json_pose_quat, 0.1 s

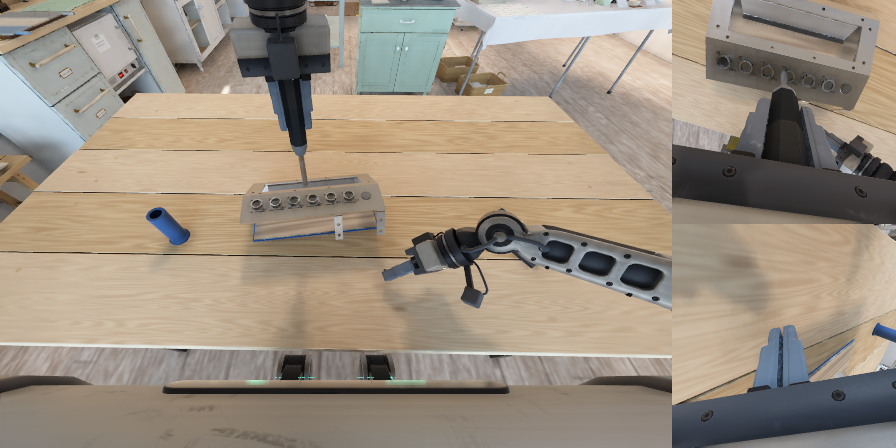R 298 -113 40, -5 69 -72, -34 66 67, 2. L 454 64 290, 0 0 -100, 13 -99 0, 28. Base. Head 0 55. Camera 112 0 491, 57 0 -82, 0 -100 0
{"right": {"position": [0.298, -0.113, 0.040], "rotation": [0.041, -0.172, 0.911, 0.373], "gripper": 0.002}, "left": {"position": [0.454, 0.064, 0.290], "rotation": [0.002, 0.998, 0.063, 0.001], "gripper": 0.028}, "base": [0.000, 0.000, 0.000], "head": [0.000, 0.961]}

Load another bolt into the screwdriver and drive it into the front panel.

{"right": {"position": [0.298, -0.121, 0.039], "rotation": [0.096, -0.288, 0.866, 0.398], "gripper": 0.000}, "left": {"position": [0.453, 0.064, 0.291], "gripper": 0.000}}
